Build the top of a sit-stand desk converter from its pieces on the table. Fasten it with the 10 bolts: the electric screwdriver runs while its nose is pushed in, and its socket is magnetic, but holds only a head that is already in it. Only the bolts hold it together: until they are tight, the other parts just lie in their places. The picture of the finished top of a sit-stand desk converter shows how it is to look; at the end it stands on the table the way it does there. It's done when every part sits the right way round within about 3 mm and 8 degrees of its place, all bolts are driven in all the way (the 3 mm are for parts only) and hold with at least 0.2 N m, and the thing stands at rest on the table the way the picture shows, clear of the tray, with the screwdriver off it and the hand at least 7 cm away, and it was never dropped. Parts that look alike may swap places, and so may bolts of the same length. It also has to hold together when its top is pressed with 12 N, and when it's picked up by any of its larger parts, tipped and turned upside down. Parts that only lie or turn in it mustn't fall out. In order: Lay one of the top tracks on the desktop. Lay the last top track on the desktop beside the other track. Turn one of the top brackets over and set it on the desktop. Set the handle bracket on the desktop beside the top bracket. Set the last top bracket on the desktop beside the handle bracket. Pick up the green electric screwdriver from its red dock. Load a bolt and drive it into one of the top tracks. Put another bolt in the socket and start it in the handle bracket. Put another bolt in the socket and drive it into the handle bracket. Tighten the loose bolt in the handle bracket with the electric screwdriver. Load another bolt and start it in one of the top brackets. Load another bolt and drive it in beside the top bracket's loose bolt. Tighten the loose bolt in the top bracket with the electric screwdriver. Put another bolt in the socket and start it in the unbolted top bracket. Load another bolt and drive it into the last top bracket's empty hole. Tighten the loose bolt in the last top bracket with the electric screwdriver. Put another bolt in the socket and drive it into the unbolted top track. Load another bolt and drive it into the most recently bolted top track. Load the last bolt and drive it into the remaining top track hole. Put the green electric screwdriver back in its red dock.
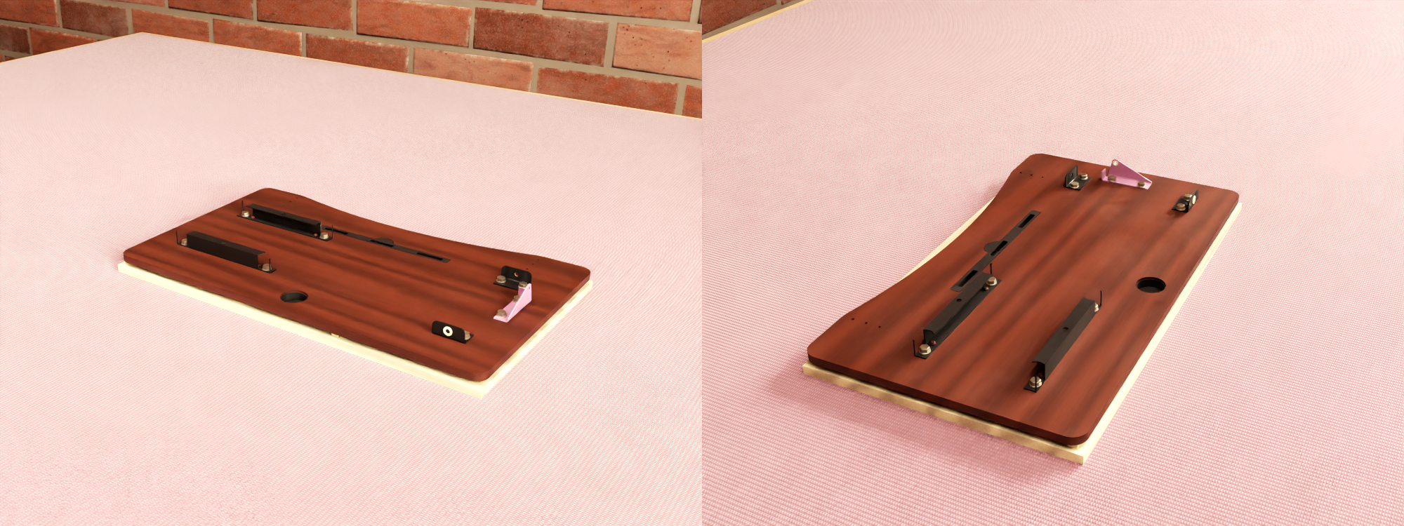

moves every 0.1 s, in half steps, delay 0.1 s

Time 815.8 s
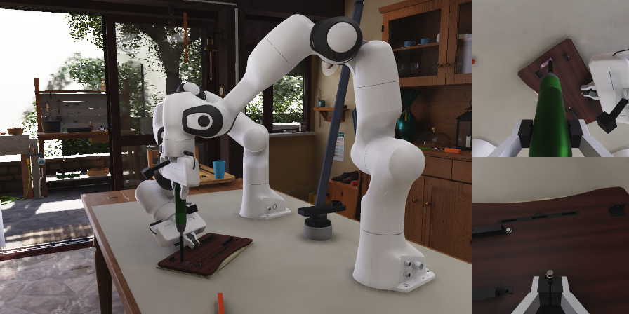C508 R466615566569555452443499418002e446503670 L459567535499600499449501586033e564463518

L500506500
hold
L500500500
hold
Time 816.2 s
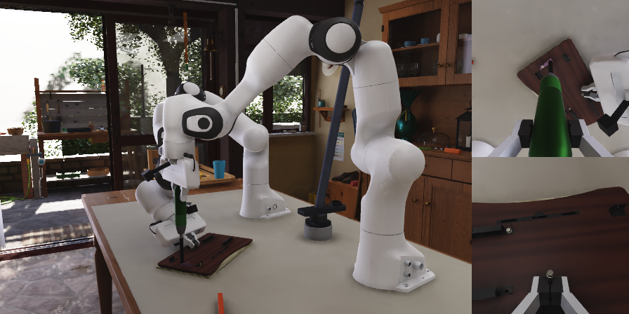C508 R466615566569555452443499418002e446503670 L459569535499600499449501586033e563463518

hold
hold
hold
hold
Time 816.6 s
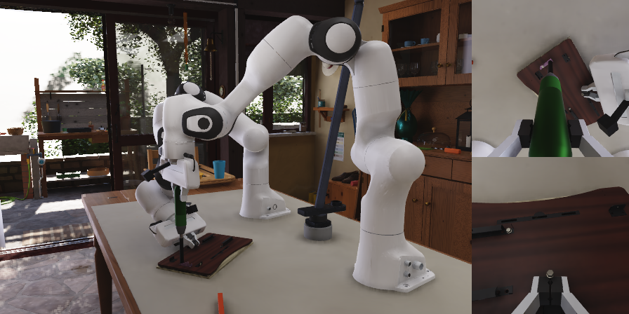C508 R466615566569555452443499418002e446503670 L459569535499600499449501586033e563463518

L500502500
L500506500
L500512500
L500514500
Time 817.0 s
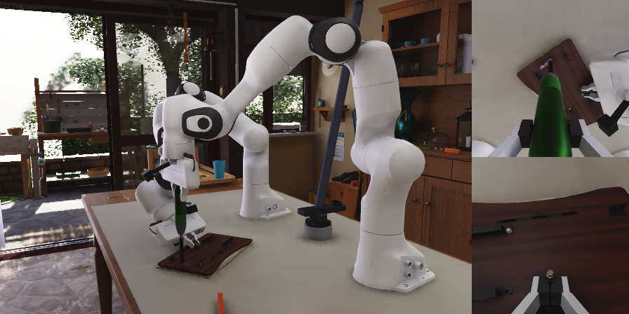C508 R466615566569555452443499418002e446503670 L459569535499600499449501586033e563463518

hold
hold
L502510499
L502510499
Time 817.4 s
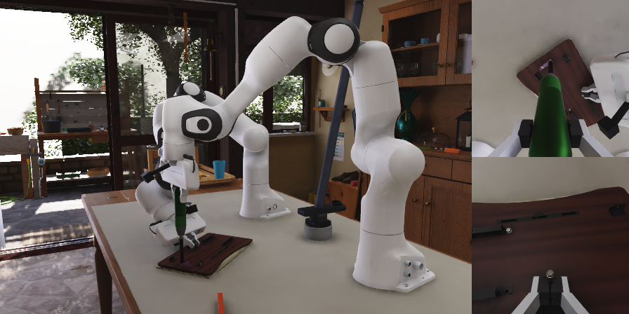C508 R466615566569555452443499418002e446503670 L459570535499600498449501586033e563464518

L502512499
hold
L502512499
hold
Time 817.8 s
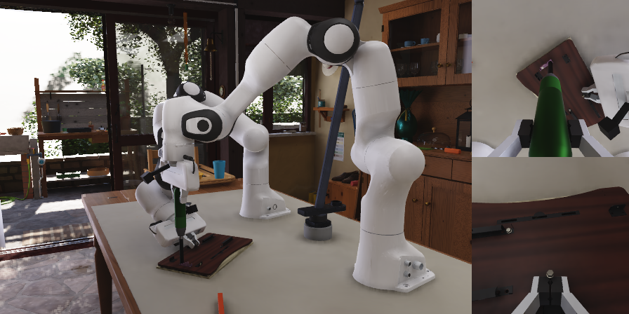C508 R466615566569555452443499418002e446503670 L459570535499600499449501586033e562464517

L503512501
hold
L503512501
hold
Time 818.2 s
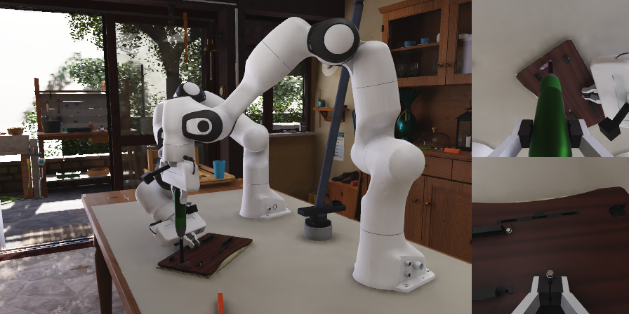C508 R466615566569555452443499418002e446503670 L459570535499600498449501586033e562464517

hold
L503512501
L503514501
hold
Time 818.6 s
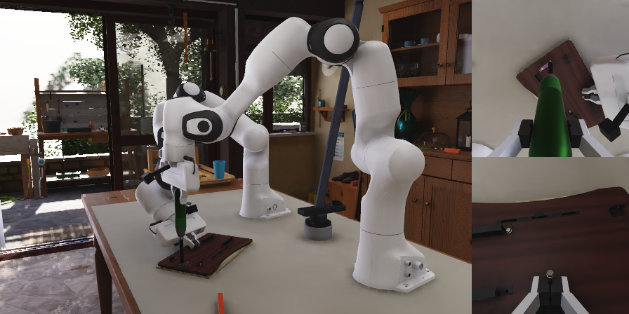C508 R466615566569555452443499418002e446503670 L458571535499600498449501586033e562464517

L503512501
hold
L503510501
L503504501
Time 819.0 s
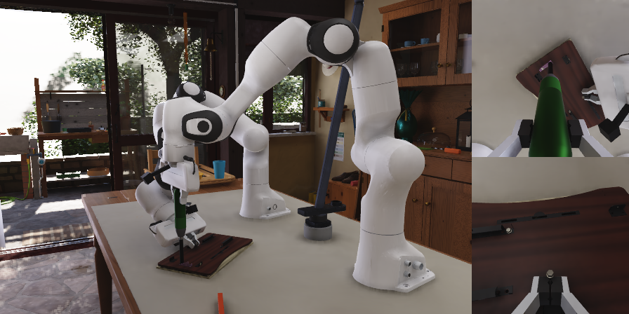C508 R466615566569555452443499418002e446503670 L458571535499600498449501586033e562464517

L503498501
L503498501
L503500501
hold
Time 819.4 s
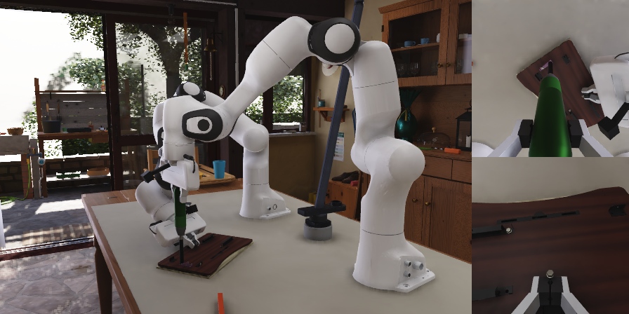C508 R466615566569555452443499418002e446503670 L459570535498600498449501586033e563463518

hold
hold
hold
hold
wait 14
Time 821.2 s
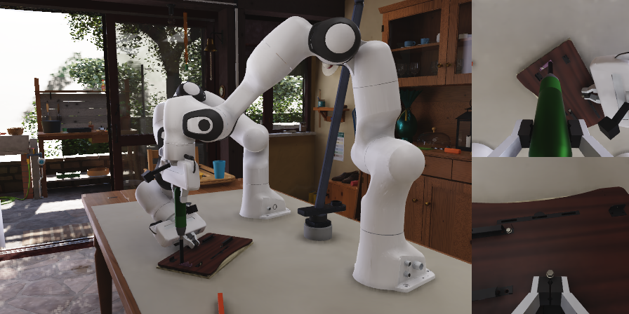C508 R466615566569555452443499418002e446503670 L459570535498600498449501586033e563463518

L500498500
L500492500
L500482500
L500470500
L498454501
L498434501
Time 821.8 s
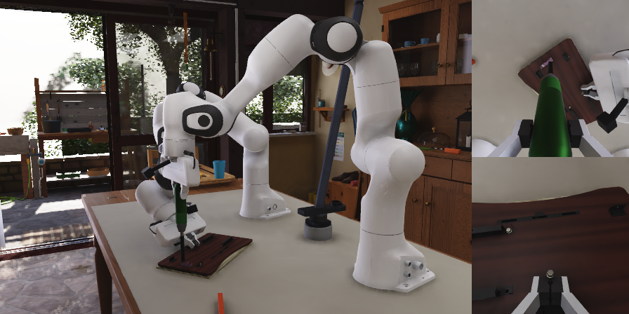C508 R466615566569555452443499418002e446503670 L459565535499600499449501586033e565462518

R501502502 L497416502
R501490502 L495406503
R496474501499500498500 L488406508
R483460504 L472412519
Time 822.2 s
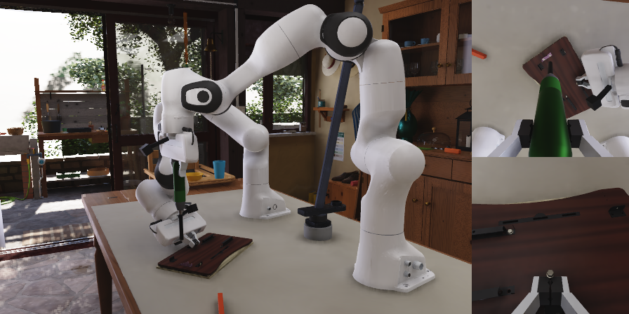C508 R466612567569554452443499418002e446501671 L458546536499600499449501586033e571460519

R468454499497500495500 L455428530
R455454475492500488500 L440452540
R444456451488498482500 L435472543503500501500
R440456441486498478500 L444488535
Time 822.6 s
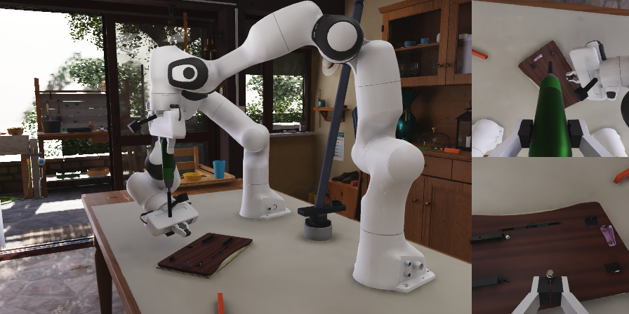C508 R457602562573547450444499417002e446501672 L446535543500600499449501586033e562464519

R440458441486502478500 L462494523
R444460444485502481500 L483498511
R450464449486502483500
R461472459490502485500
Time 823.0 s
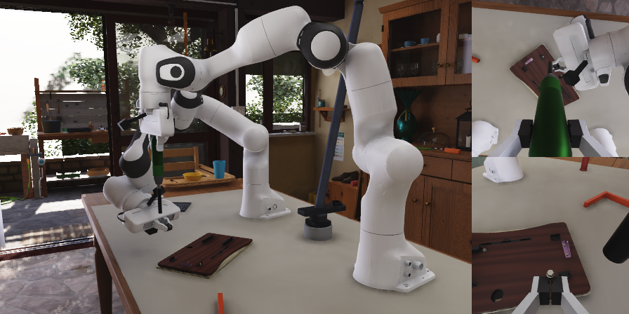C508 R446595551578533447444499417002e443508669 L441534546499600499449500586033e557466519

R472482473493502490500
R488492486e493522500
hold
R500500500499500498500 L498498501
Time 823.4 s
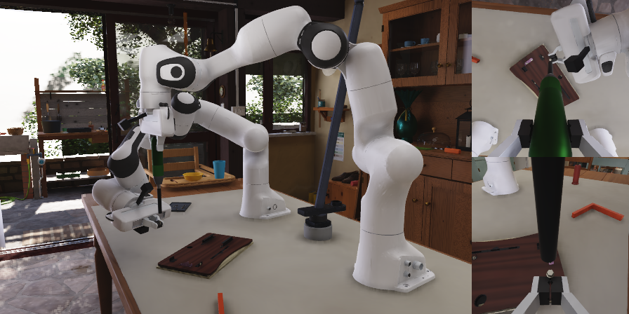C508 R441591546579526445443500418002e441515667 L441534546499600500449500586033e558466519

R500498500
L500498500
hold
hold
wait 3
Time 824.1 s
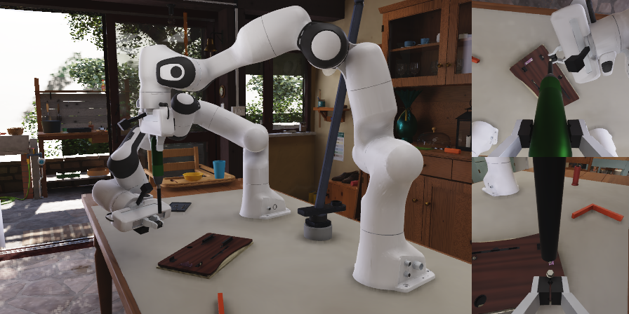C508 R441591546580526445443500418002e441515668 L441534546499600500449500586033e558466519

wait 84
R500496500 L500498500500504500500
R500488500 L500498500500510500500
R501482502 L500498500500512500500
R501482502 L500498500500508500500
R500486500
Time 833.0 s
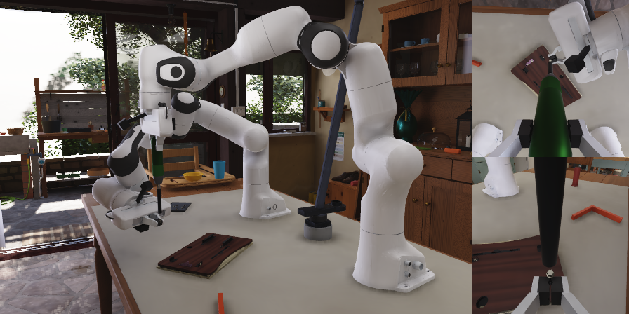C508 R441588546580526445443500418002e442513668 L441534546499600500455500589033e558466519

hold
R498498501
hold
hold
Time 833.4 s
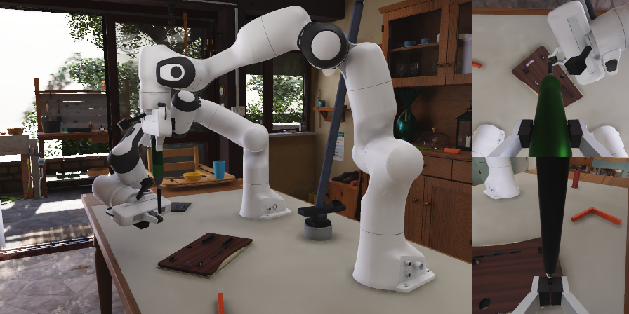C508 R441587546580526445443500418002e442512668 L441534546499600500455500589033e558466519

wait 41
L500500500
L500504500
L500504500
hold
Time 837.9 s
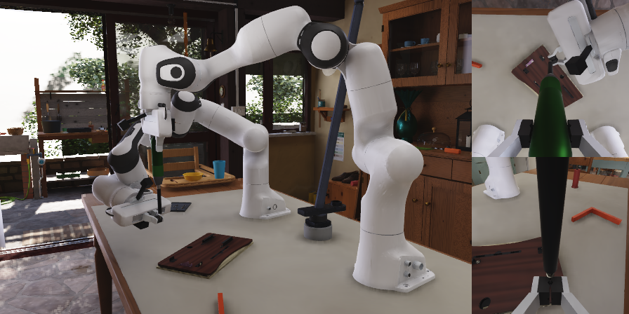C508 R441587546580526445443500418002e442513668 L441535546499600500455500589033e557466519

hold
hold
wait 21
L500502500
L500504500
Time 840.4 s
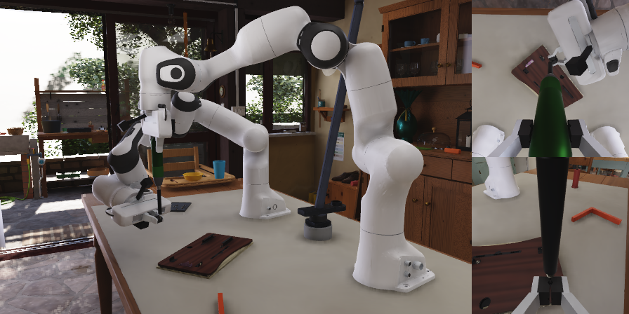C508 R441587546580526445443500418002e442513668 L441536546499600500455500589033e557466519

L500506500
L500506500
hold
L500502500
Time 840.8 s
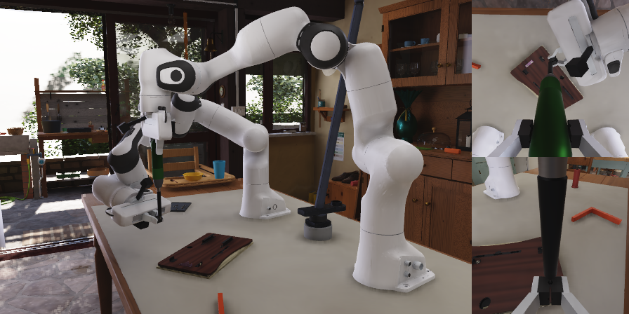C508 R441587546580526445443500418002e442513668 L441537546499600500455500589033e557466519

hold
hold
hold
hold
R500498500
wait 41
R500500500500500500516
hold
hold
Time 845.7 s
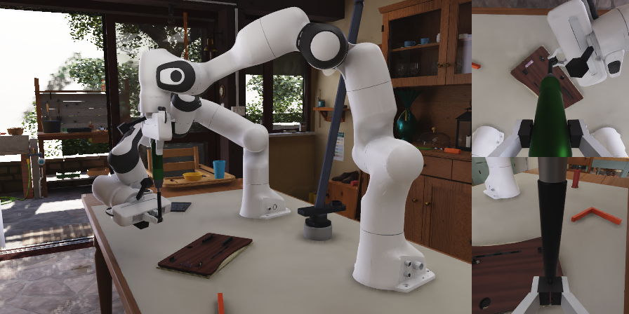C508 R441587546580526445443500418009e442512668 L441537546499600500455500589033e557466519

L500496500
hold
hold
hold
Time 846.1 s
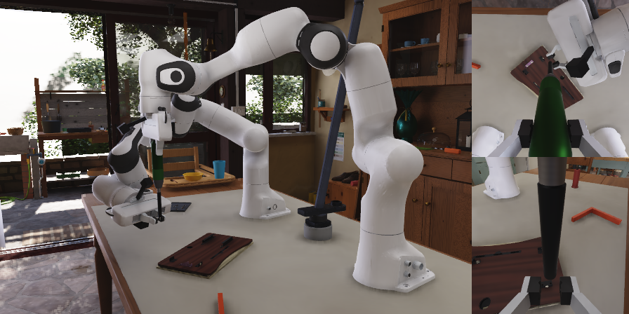C508 R441587546580526445443500418018e442512668 L441537546499600500455500589033e557466519

hold
hold
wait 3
R493498504
R475492517
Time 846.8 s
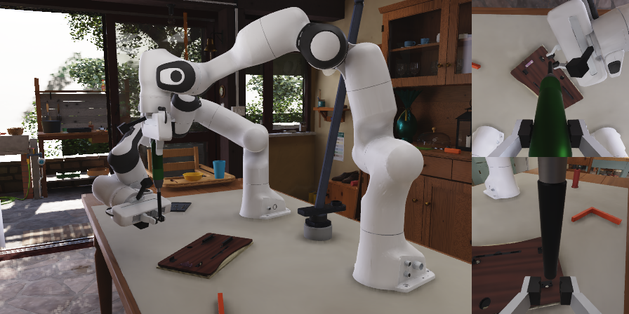C508 R441587547580526445443500418018e442512669 L441537546499600500455500589033e557466519

R454486533499500503500
R440486551502500506500
R436492563501498509500 L506502498
R435502576503498515500 L525516491
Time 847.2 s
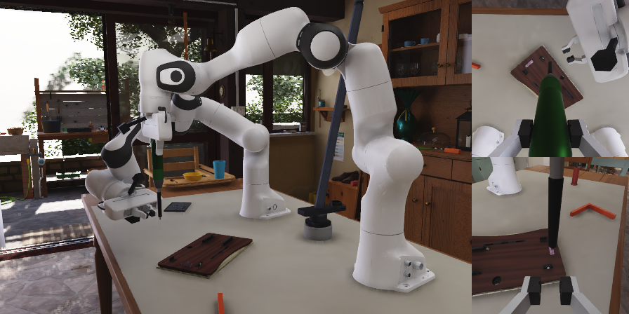C508 R431585555579529445443498418018e442510672 L441537546499600500455500589033e557466519

R441510585506498520500 L547530481
R446512588507496522500e511472536 L564542474501500502500
R449514589505494523500 L577548471
R456516594507496524500 L580552469
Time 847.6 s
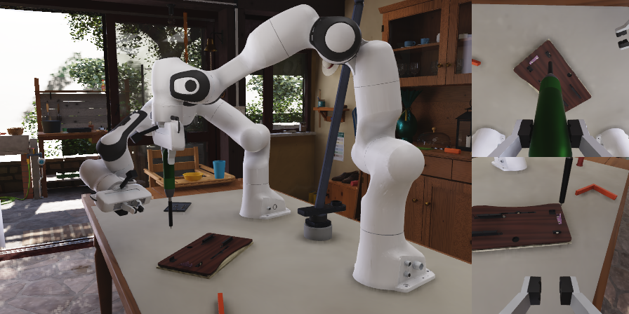C508 R417587575574543449446492416018e445504681 L454546541498600501455498589033e568461519

R466516597507496524495 L578552470497500499500
R472516600508494523500 L575552472
R481518601508494523500e528460535 L563552475
R491516602508494523500 L537548483
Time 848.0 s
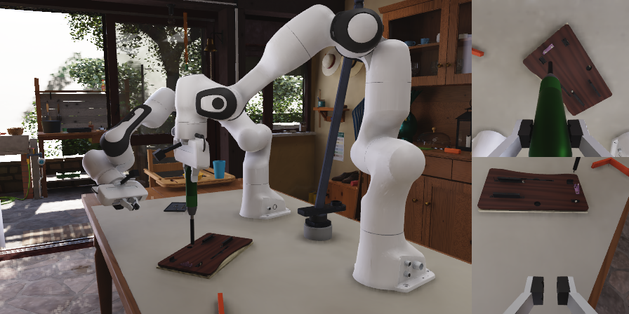C508 R411590594568556453450488414013e449497686 L469557536497600500455499589033e577459520

R499516604508494523500 L516540495
R502516602508492523500 L504520499500500500500
R503516603510492522500e543456525
R505516602510494522500
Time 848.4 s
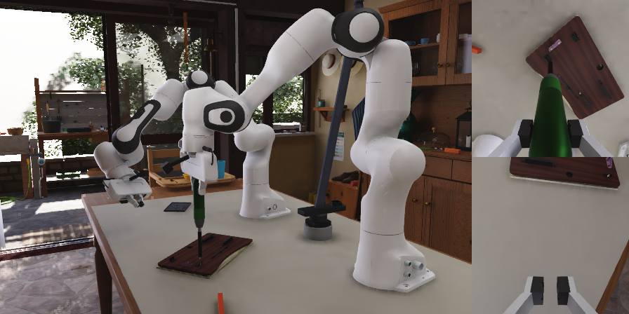C508 R411594619558571460458484411013e459485695 L472564534498600500455499589033e578458520

R505516602510494522500
R505516602510492522500
R506516604510492522500
R505514602510492522500e541470511
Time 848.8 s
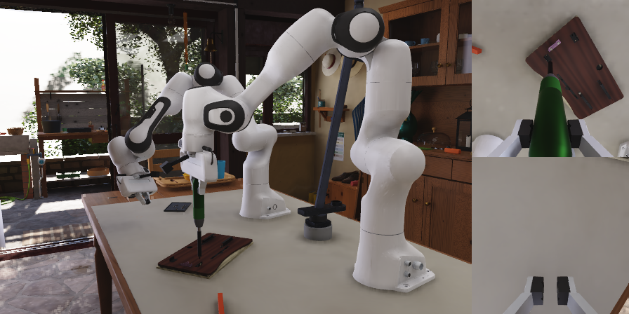C508 R412598641546582468466483408013e468477697 L472564535498600500455499589033e578458520

R505514602509492521500
R505516602510492519500
R508516603512492521500
R512516602512492521500
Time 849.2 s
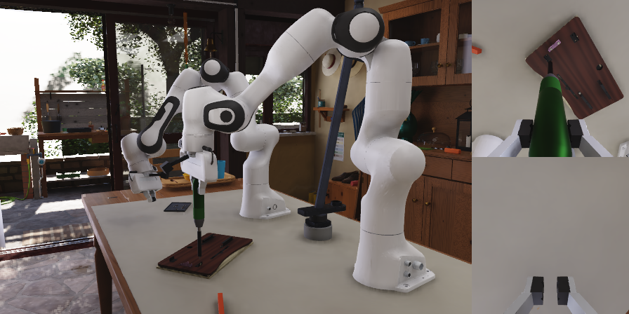C508 R413601663535591476474484405013e476471699 L472564535498600500455499589033e578458520

R519516602512492521500
R528516597512492521500
R536516594513492523500
R544516593514492522500
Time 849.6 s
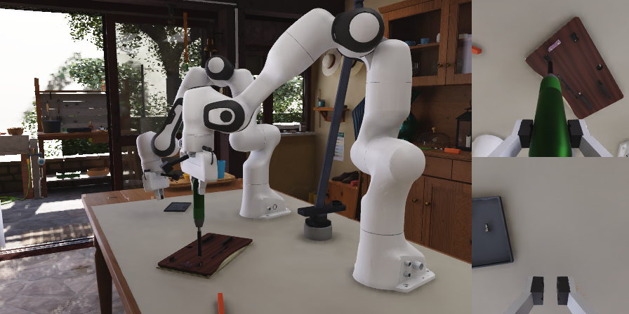C508 R419605684521597485483488402013e484467699 L472564535498600500455499589033e578458520

R553514592513490520500e536484500
R559514586513490520500
R562516579512492518500
R560524573514492517500
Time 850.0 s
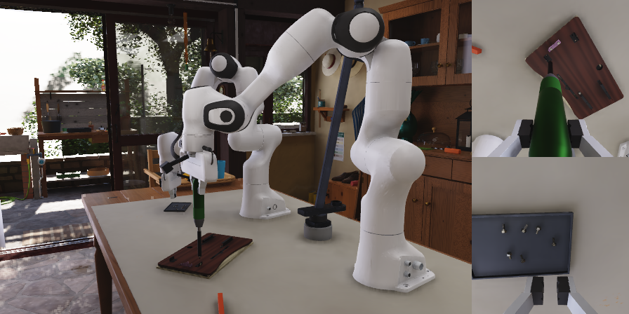C508 R431608703507600495491495400013e491464699 L472564534498600500455499589033e578458520

R551532562512494514500
R529542533506496508500
R509540511
R503526501
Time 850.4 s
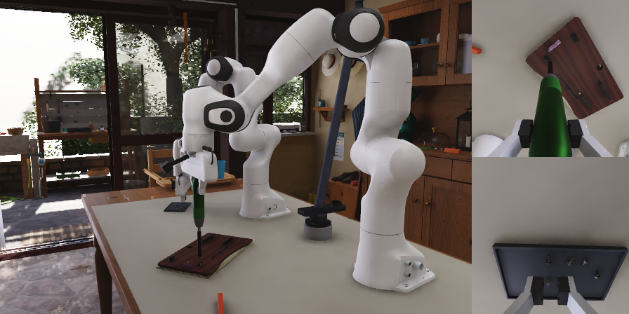C508 R438616711500600499495499400013e486468705 L472564535498600500455499589033e578458520

hold
hold
hold
hold
hold
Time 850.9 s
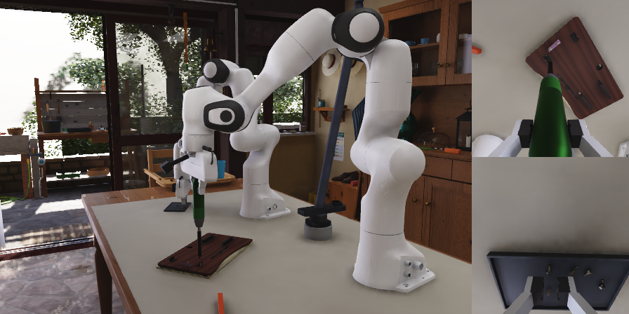C508 R438617712500600500495500400013e485468705 L472564535498600500455499590033e578458520

hold
hold
hold
hold
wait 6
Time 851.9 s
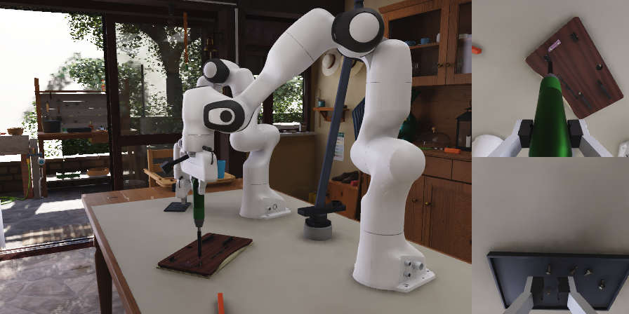C508 R438617712500600500495500400013e485468705 L472564535498600500455499589033e578458520

hold
hold
hold
hold
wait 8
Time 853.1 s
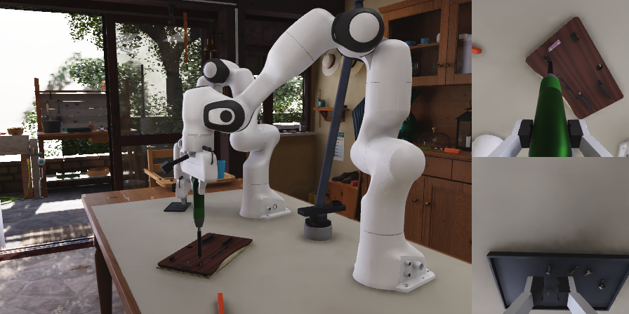C508 R438617712500600500495500400013e485468705 L472564535498600500455499589033e578458520

hold
hold
hold
hold
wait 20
